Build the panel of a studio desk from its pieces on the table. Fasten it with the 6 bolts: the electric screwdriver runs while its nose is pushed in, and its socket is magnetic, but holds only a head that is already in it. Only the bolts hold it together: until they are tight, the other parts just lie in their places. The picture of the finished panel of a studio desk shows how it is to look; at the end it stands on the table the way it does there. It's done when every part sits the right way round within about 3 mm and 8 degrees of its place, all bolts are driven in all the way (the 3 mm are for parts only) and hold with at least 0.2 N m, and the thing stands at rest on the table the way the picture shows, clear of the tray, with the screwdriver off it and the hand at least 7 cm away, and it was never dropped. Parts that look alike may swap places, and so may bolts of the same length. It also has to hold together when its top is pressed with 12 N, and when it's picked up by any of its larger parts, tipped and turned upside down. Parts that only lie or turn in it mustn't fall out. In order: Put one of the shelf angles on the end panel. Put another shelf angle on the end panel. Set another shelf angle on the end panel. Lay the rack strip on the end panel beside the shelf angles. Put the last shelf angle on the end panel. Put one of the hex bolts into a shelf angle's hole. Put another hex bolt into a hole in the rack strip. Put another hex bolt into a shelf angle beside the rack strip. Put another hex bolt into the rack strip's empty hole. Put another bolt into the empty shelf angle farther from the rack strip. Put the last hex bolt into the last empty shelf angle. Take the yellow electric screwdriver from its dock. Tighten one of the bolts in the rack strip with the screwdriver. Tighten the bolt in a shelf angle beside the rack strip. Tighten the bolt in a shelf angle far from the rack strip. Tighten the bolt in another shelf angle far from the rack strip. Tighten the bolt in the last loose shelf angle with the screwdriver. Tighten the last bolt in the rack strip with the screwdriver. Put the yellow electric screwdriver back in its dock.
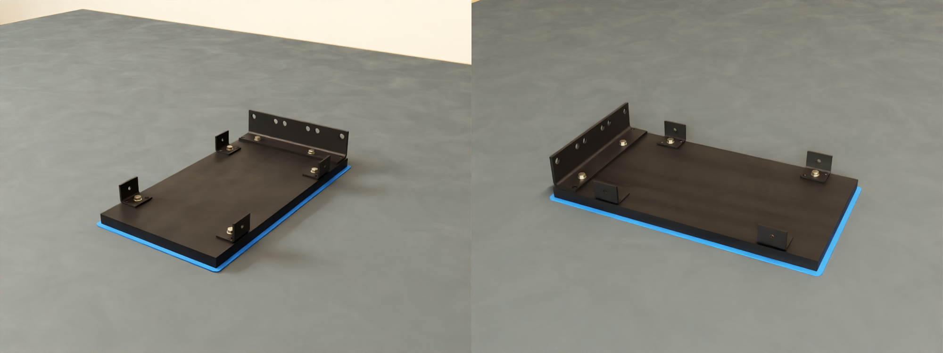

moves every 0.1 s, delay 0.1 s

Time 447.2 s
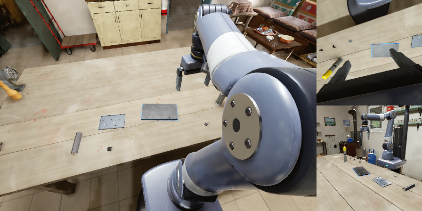C552 R535593346500600500403500474110e531526263

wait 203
R501500500
R504505500500501500500
R508513500500502500500
R511520501501506499500
R514524502502510498497
R515526503503516498500
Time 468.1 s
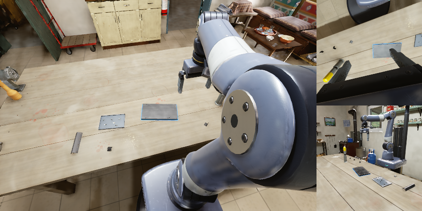C552 R538599347500600500402500478110e531526263

R516528503504521497496
R516528502505525496500
R515527502505528496500
R515527501505529496500
R515527501505528496495
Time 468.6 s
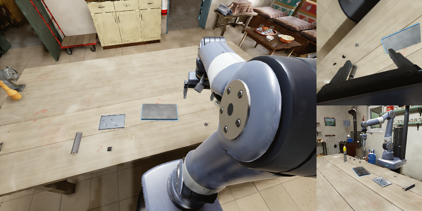C552 R546614348508600506402506519105e531526266

R515525501506528496500
R514524501505528496500
R514525502505528496500
R515526503505528496496
R514525501505527496500
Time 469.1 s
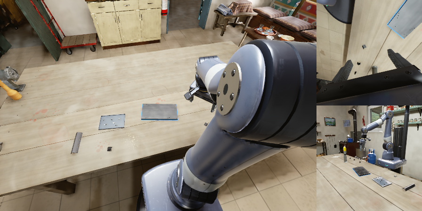C552 R554628349519598508427509568100e532526273

R514524500505527496497
R513524500505527496500
R512524500505526496500
R512523499504523497500
R512522499504520497500
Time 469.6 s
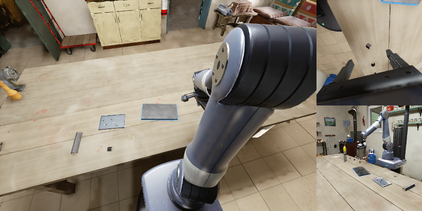C552 R562642350530595504471505595093e534528287

R512522499503515497500
R512523499502512498503
R512522500502508499500
R511519501501505500496
R507512501501502500500
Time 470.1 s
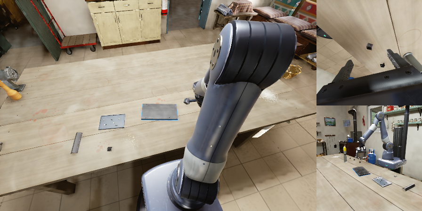C552 R569655349534594500498501600096e538532300

hold
hold
R500499499
hold
hold
hold
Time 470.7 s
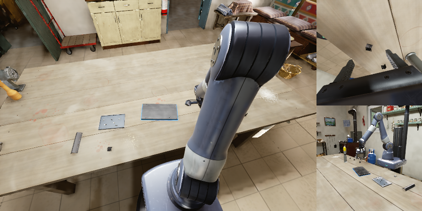C552 R570658350534594500500500600090e539533303

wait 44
R500500500500501500489
R500500502500507501500
R501500503500514502472
R500500504501520502500
R499500504501524503472
R498501504501526504500
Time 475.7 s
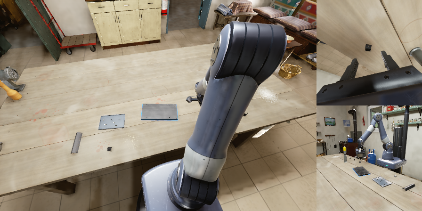C552 R570658351532595494519499598062e540534305

R498502503501526503482
R499504502501521502500
R500507500501515502500
R501510499501508501500
R502512498
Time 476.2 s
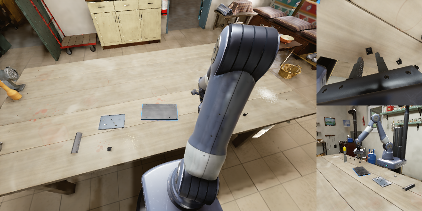C552 R570659352523596485555500583035e543537310

R501509499
hold
hold
hold
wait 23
R501503499
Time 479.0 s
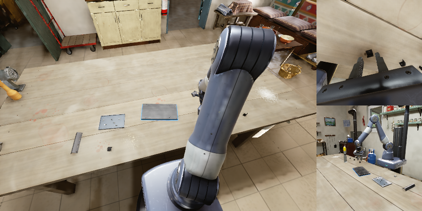C552 R570663352522596485559500581035e544539313

R502508498
R503512497
R503512497
R503511497
R503509497
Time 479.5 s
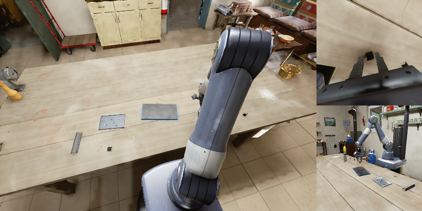C552 R571668351522596485559500581035e545541316

R503507497
R502505498
R502503499
R501501500
hold
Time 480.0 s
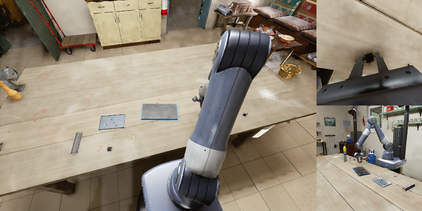C552 R572672350522596485559500581035e547542318

hold
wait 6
R500500500500500501481
hold
R500500499500500500500
hold
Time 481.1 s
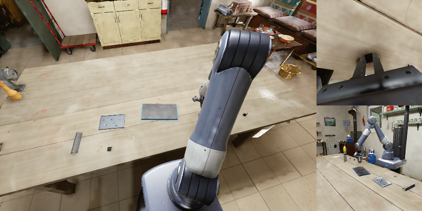C552 R572672350521597485559500581021e547542318

hold
R500500500500500500494
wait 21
R500498499
R500490500
R498483501501500501500
R495481504504501504500
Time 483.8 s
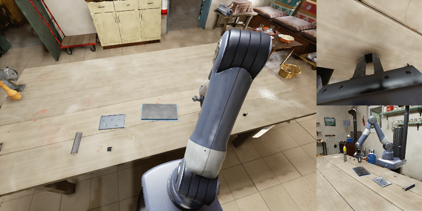C552 R572670350521597485559500581021e547541317

R493482507508502509500
R489487510511502514500
R486492513514502517500
R485495514516503519500
R484496515517503519500
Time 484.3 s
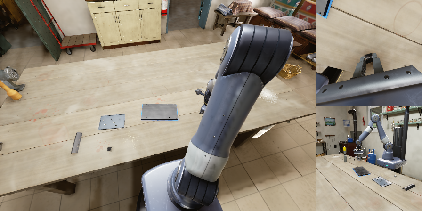C552 R567662355502600500561499579021e547536307

R484498514517503518500
R485499513516502518500
R485499515516502519500
R485500515516503519500
R485502514516503519500
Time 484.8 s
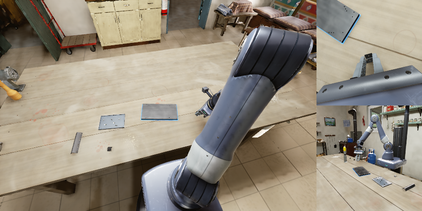C552 R558661363468590530566498575021e554537306

R487504513516503519500
R491508511514502516500
R495511507512502512500
R496514503508502508500
R497516501504501505500
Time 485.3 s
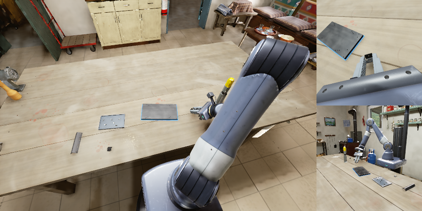C552 R553664370446565553570499571021e566547315

R498515501
R500511501
R500506500
hold
hold
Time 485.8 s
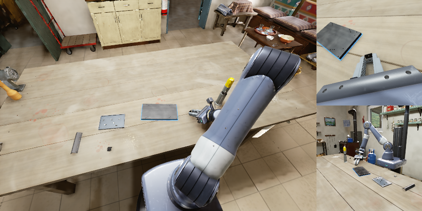C552 R552671370444561556571500571021e572554320

hold
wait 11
R500500500500500500514
R500500500500500500511
hold
hold
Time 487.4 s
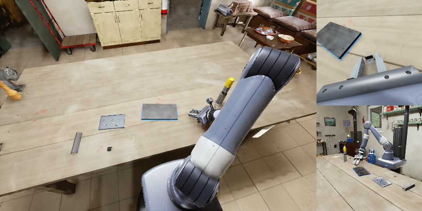C552 R552671370444561556571500571032e572554320

hold
R500497499
R501494498
R502490497
R502488496
R502488496
R501490497
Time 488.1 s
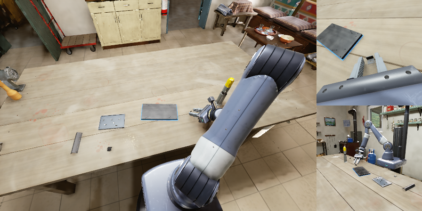C552 R553667369444561556571500571032e570551317

R500494498
hold
hold
hold
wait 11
R500498499501499499500
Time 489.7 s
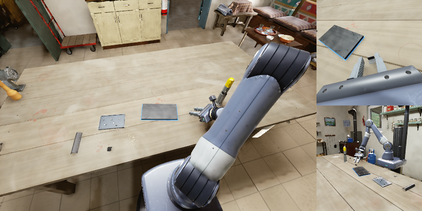C552 R553665369444561556571500571032e569549315

R499495499501497498500
R498493498502495496500
R498495499504492494500
R498498499504489492503
R498499499505488490500
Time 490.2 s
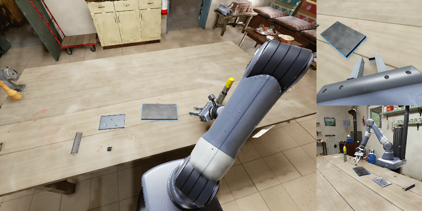C552 R553663368443563553563491577032e568547314

R497499499506486489496
R497499499506484488500
R498499499506483487500
R498500499507481486500
R498500498508478485500
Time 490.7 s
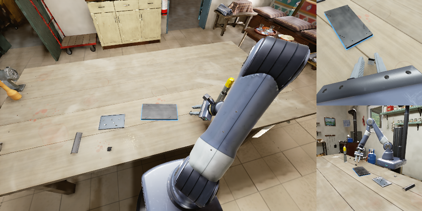C552 R551662368444570544533470589030e564545313

R498499498508476484500
R499499499509475484497
R499500499509474484507
R498500499509473484500
R498500499508474485500
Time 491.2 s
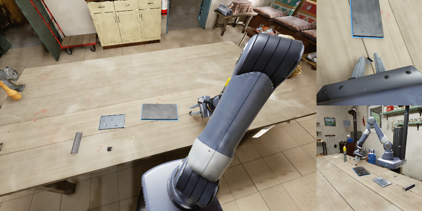C552 R550663367449580531479453586027e559542313

R499500498508474485500
R499500498508472485500
R500499498507472486497
R500499499507472486507
R500499499507472486500
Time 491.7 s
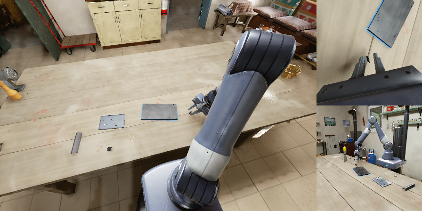C552 R550662366459589520428455553024e554540312

R500499499506472487500
R500499499505472487500
R500499499505472487500
R500499499505471488497
R499500500504471489507
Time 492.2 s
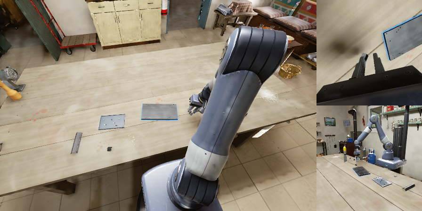C552 R550662366474596512403474501024e548538311

R499500500504471488500
R500499500503471488500
R500498500503471489500
R500498500502470489500
R500499499502470489503
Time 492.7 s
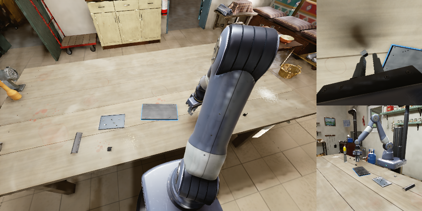C552 R550662366488599509413494451021e543537311

R500498500501471490500
R499498500500471490494
R499498500500470489500
R500498500500469490496
R500498500500469490500
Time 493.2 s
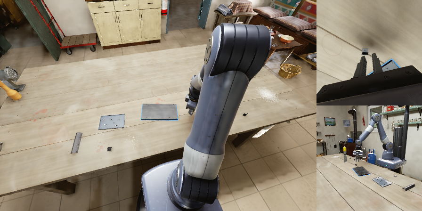C552 R550661366505600508459510409017e539536310

R499499500499470490500
R499498501498471490500
R500498501498471490500
R499499501498473491500
R499499500498476492503
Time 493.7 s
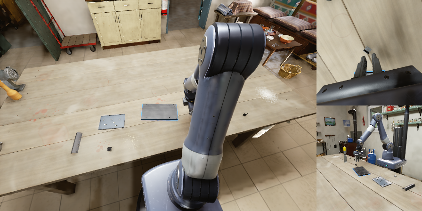C552 R550660367518598512517509402017e535536309

R499499501498478492500
R500498501498481493494
R499498500498482494500
R499498500498484495500
R499499501498486495500
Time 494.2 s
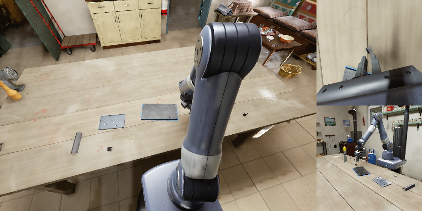C552 R549660367525595517553501415014e533535308

R499499502498487495500
R498500502498488496500
R499503502499490497500
R503509502
R505512502500498500500
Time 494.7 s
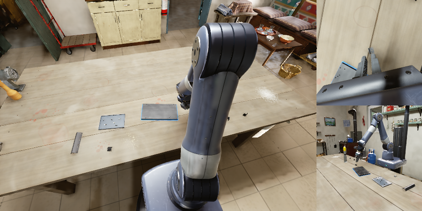C552 R548661369528594520570494429014e532535309

hold
R501501500500500500500
hold
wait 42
R501502500
R502507501
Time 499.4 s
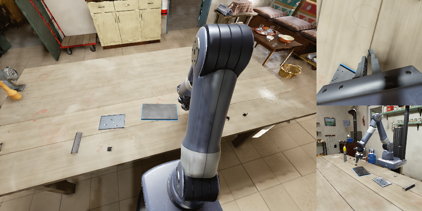C552 R550663369528594520571494430014e532537312

R502510502
R503511503
R503510502
R503509502
R503507501
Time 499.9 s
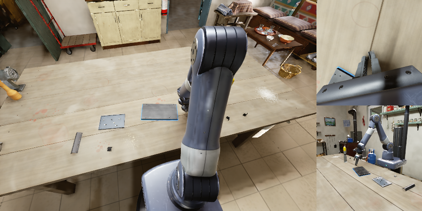C552 R551669370528594520571494430014e533540317

R503505501
R501503501
R500502500
hold
hold
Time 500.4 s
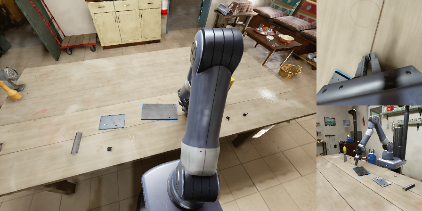C552 R552671371528594520571494430014e534542319

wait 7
R500500500500500500486
hold
hold
hold
hold
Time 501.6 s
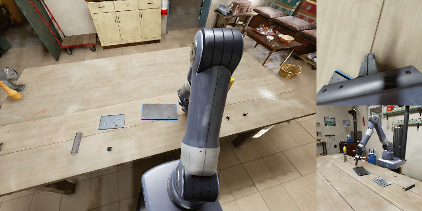C552 R552671371528594520571494430001e533542319

hold
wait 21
R500494499
R500488499
R492487503500503500500
R483489509500506500500
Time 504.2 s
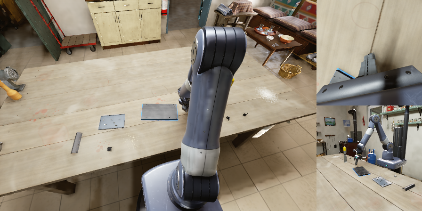C552 R551668371528594520570494429000e533540317

R476491514501512500500
R473493515501519500500
R471495515501524501500
R472495514501525501500
R473495513501525501500
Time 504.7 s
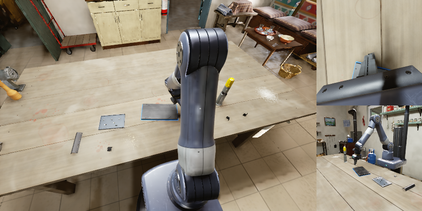C552 R537664379533594511544495410000e526542320

R473496513501525501500
R473496513501523500500
R475497513501519500500
R478500511501513501500
R482505509501507501500
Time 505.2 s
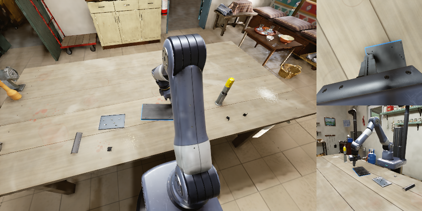C552 R522662386535594499504497400000e518548326

R490510506
R497513502
R501509500
R501503499
hold
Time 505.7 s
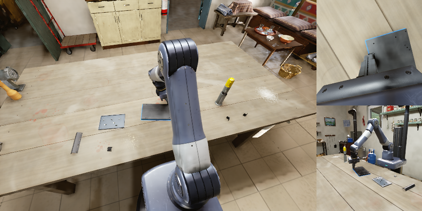C552 R519667388534594498500498400000e515553331

hold
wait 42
R500500499500500499500
R500500498
R500501498
R500502499
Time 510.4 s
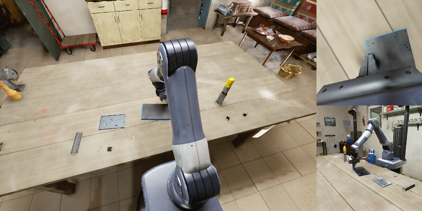C552 R518667388535594498500498400000e514553331

R500502499
R500501499
hold
R500501499
R501501499
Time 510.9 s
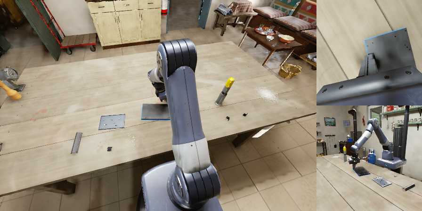C552 R518668387535594498500498400000e514553331

hold
hold
R500500500
hold
hold
hold
R501501500
R500502499
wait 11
R500501500500500500514
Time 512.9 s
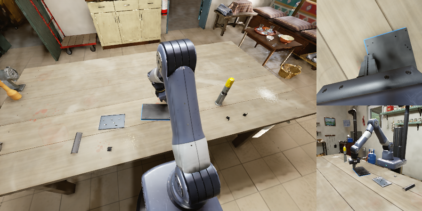C552 R518669387535594498500498400000e514554331

R500501500500500500509
hold
hold
R501498499
R500496499
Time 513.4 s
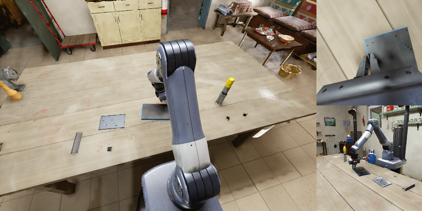C552 R518669387535594498500498400009e514554331

R500493499
R500489499
R500487499
R500489499
R500490500
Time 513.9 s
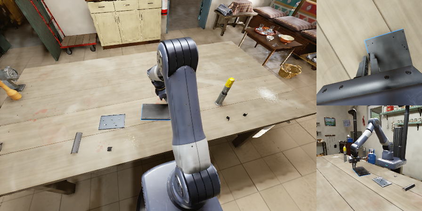C552 R518665387535594498500498400009e514552329

hold
hold
R501500499
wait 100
R502498498500501500500
R508496496500502501500
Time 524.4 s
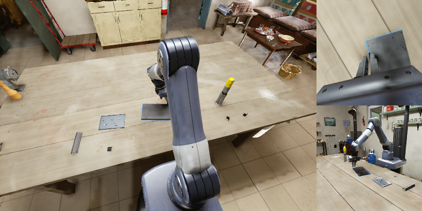C552 R518663387535594498500498400009e514551328

R514494492499504502500
R519496489498506504500
R522499487498508507500
R524500485499510510500
R522499486500512513500
